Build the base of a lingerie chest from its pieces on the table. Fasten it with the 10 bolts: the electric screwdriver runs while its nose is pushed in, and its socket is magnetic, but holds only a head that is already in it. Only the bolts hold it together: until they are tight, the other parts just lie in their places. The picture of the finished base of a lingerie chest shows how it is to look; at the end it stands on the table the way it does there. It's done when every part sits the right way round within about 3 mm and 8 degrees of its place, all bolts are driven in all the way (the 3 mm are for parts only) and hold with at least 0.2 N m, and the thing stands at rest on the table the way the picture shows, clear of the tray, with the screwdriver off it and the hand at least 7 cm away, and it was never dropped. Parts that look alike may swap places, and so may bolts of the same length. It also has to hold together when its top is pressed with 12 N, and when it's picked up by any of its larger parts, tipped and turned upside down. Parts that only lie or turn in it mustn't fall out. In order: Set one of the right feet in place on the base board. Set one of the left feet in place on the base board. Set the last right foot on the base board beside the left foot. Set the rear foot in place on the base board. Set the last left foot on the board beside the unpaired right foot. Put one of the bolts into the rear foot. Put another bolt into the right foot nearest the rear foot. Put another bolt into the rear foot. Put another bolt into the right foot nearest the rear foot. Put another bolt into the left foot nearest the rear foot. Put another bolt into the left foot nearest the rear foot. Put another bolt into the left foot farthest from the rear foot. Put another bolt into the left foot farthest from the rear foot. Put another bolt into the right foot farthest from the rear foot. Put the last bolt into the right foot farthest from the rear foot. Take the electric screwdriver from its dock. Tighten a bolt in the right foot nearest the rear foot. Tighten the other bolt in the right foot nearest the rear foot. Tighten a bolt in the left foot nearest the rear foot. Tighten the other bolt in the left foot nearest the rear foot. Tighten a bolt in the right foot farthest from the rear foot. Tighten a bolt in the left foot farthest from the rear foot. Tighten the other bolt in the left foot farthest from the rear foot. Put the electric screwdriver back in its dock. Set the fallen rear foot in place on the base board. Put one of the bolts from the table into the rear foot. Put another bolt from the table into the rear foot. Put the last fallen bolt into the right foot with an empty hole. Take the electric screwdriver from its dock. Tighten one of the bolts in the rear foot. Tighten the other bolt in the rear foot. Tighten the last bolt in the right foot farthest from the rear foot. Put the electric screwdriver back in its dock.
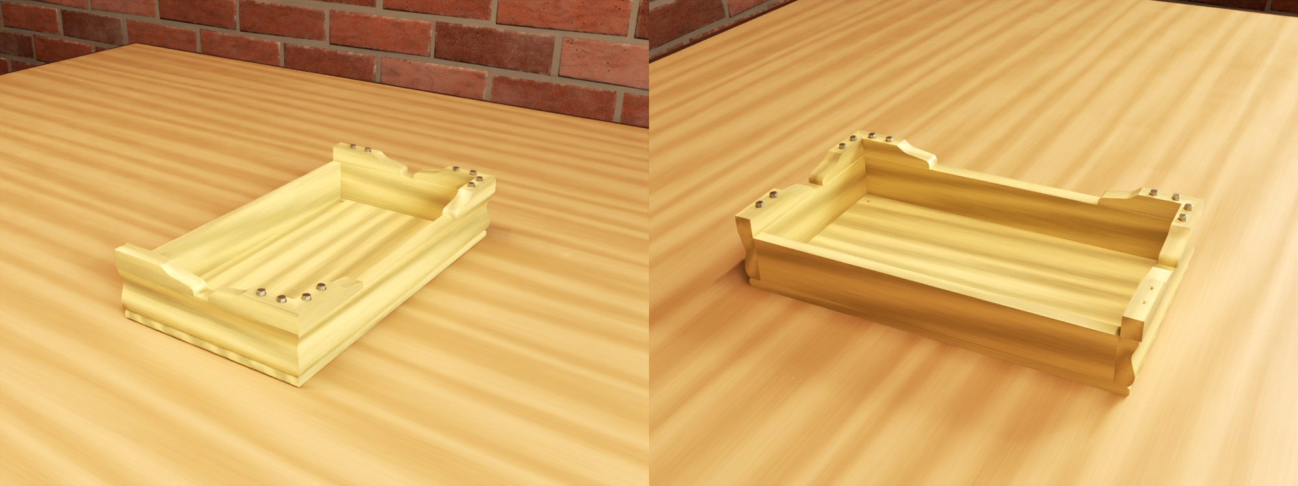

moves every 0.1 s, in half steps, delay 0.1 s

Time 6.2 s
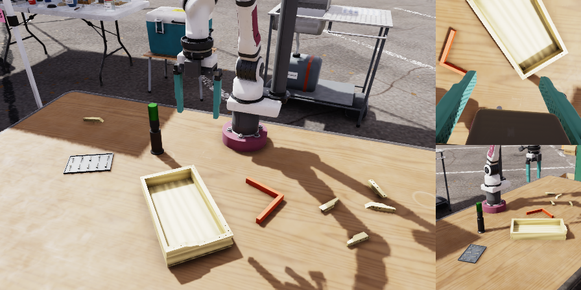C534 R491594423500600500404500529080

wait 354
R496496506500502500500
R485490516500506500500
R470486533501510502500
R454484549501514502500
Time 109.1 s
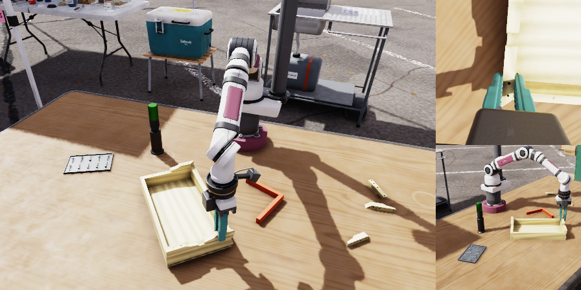C534 R506656383501600500463501593013

hold
R500504500
hold
hold
hold
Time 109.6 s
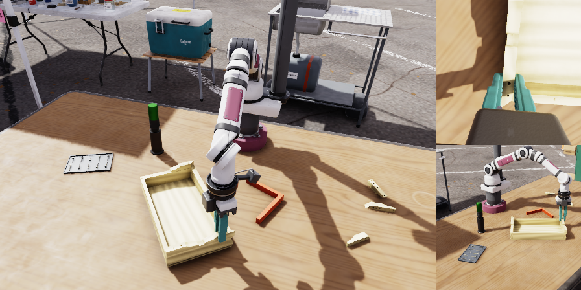C534 R506657383500600499463501593013

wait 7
R500504500500500500514
R500504500500500500511
hold
hold
hold
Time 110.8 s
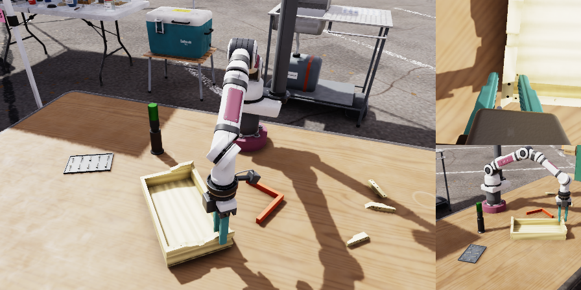C534 R506657383500600499463501593024

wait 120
R500494500
R500486500
R504476500
R513466501
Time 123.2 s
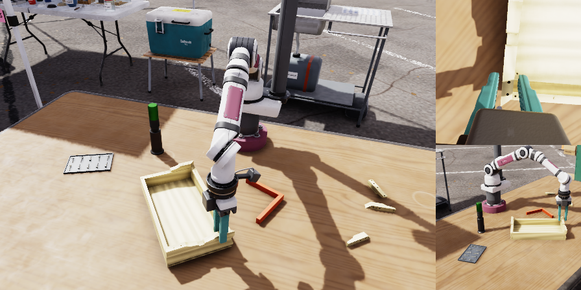C534 R506655383500600499463501593024

R531460503
R551458506
R572462509500498500524
R588472512
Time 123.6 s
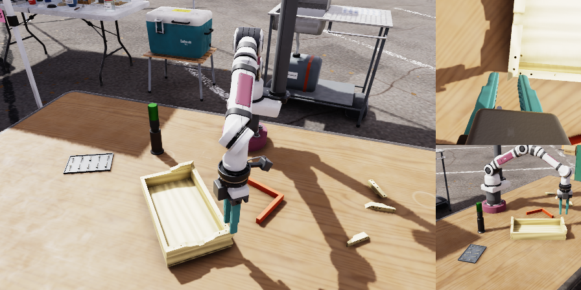C534 R513647384500600499463501593024

R599480514
R603486513
R603490513
R602494511
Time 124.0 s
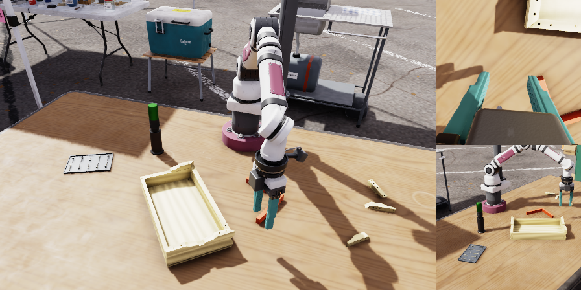C534 R534643386500600499462501592048

R603498513
R603502513
R605504512501498497500
R605506512
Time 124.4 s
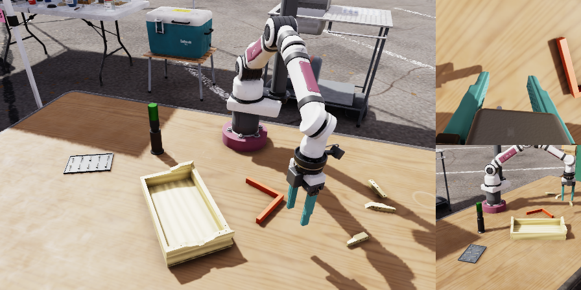C534 R555643389500600499462501592048

R606506514
R606510514
R606514514
R603518513
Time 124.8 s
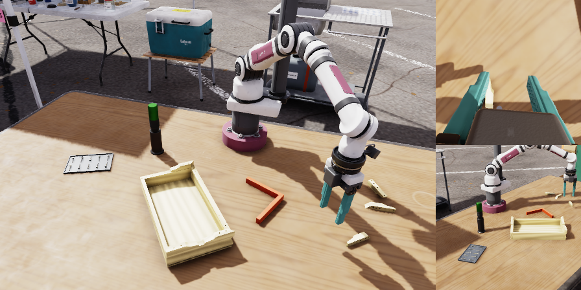C534 R576644391500600500461500592048

R599526512
R591534509499498498500
R577540507
R558542506
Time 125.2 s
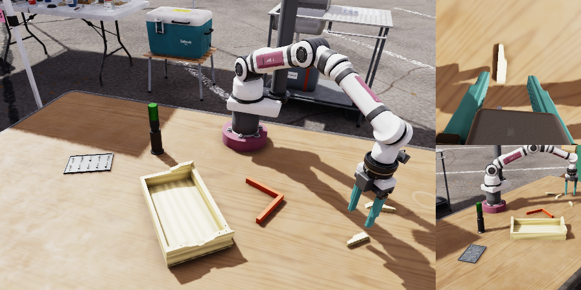C534 R596650393500600500461500592048

R537536503
R520528501
R508518499
R502508499
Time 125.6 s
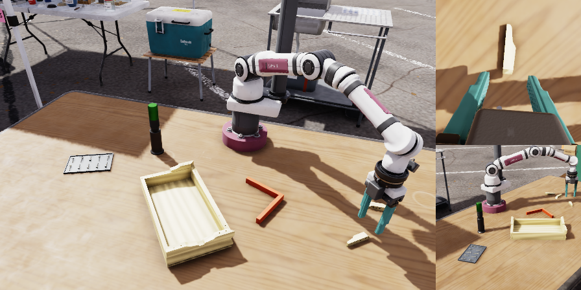C534 R602657394500600500460500592048

hold
hold
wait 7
R500502500500500500490
R500510500
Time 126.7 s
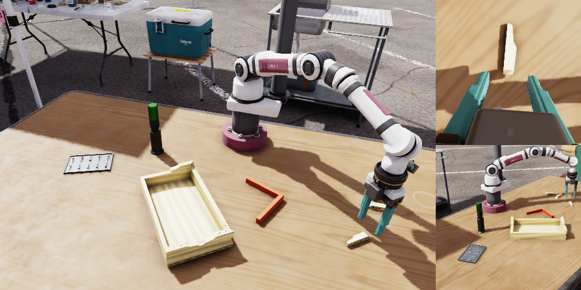C534 R603657394501600499460501592048

R500520500
R498532501
R498538501
R498536501
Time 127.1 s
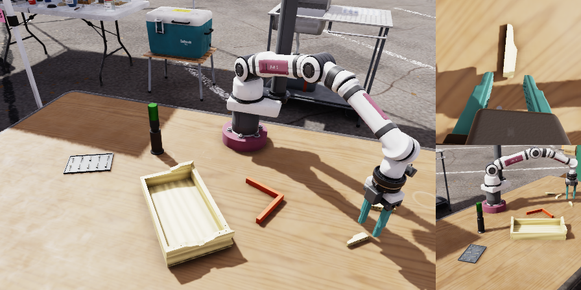C534 R602661394501600500460501592038

R498532501
R500522500
R500514500
hold
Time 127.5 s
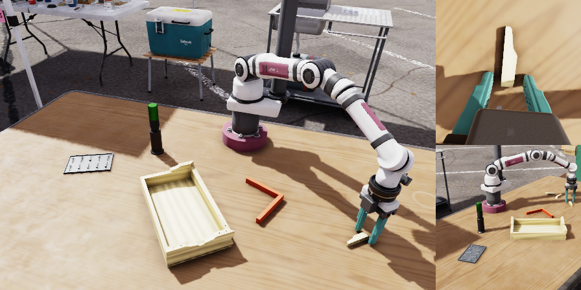C534 R602667394501600500460501592038

R500502500
hold
R500500500500500500462
hold
hold
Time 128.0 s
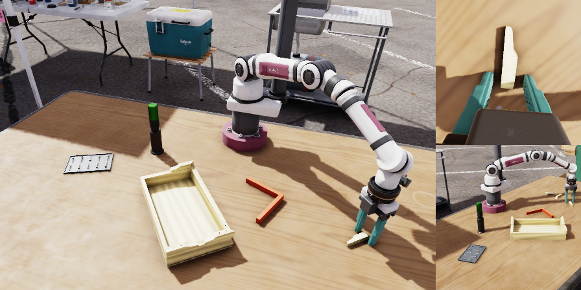C534 R602668394501600500460501592038

hold
hold
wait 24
R498492501
R494480502502502499500
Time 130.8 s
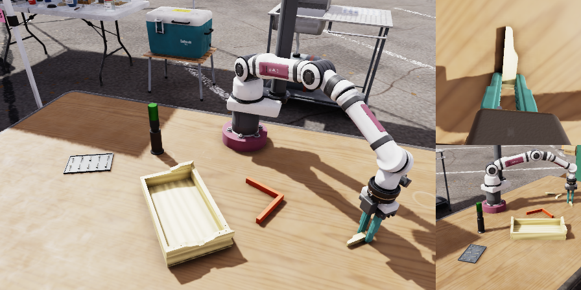C534 R602668394501600500460501592016

R483466506507502502500
R468456512513500506500
R446450520518500508500
R427450527523500511500
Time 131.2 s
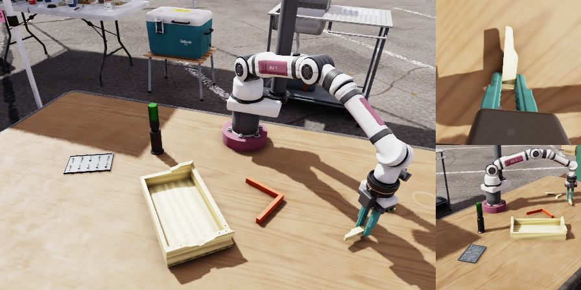C534 R599662396500600503461497592016

R412456533528500513500
R403462537531500514500
R397468539531500514500
R395474539531500514500
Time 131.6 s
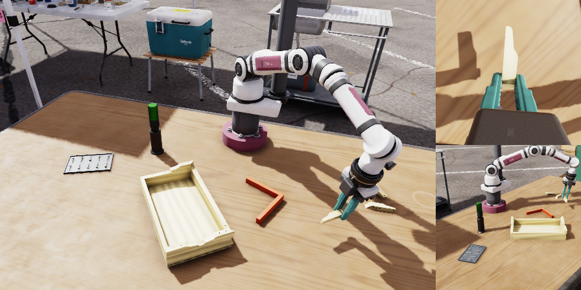C534 R582653402493598520462479590016

R393478540529500515500
R393482540529500515500
R394486537531500514500
R394488537531500514500
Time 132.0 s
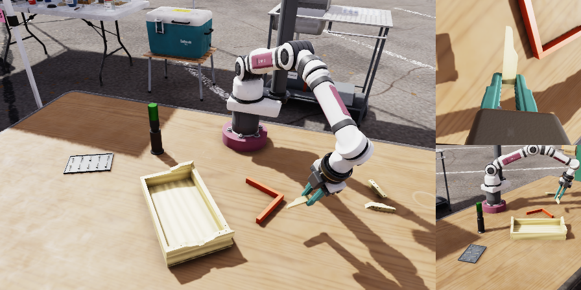C534 R561648410485591539465459584016

R393490538529500515500
R393492540529500515500
R393496538529500515500
R393498538531500514500
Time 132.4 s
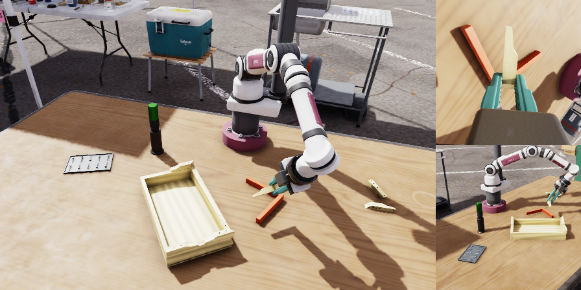C534 R539646417479580556469440574016

R394502536531498514500
R396506537529498515500
R398510536528498513500
R405516531526500514500
